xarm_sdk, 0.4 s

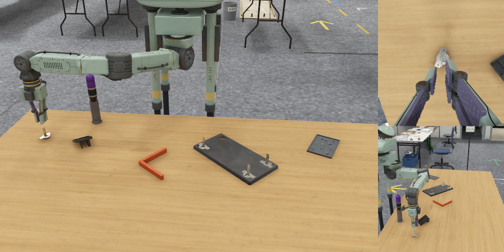R 531 -543 98, 1 0 -100, 3 100 0, 15. Base. Camera 1741 213 788, -86 -10 -50, -11 99 -1
arm.set_servo_cartesian([530.9, -543.4, 97.6, -179.9, 0.6, 178.2])
arm.set_gripper_position(105)
base.move(0.0, 0.0, 0.0)

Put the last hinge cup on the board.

arm.set_servo_cartesian([534.3, -543.7, 86.4, -180.2, 0.9, 158.4])
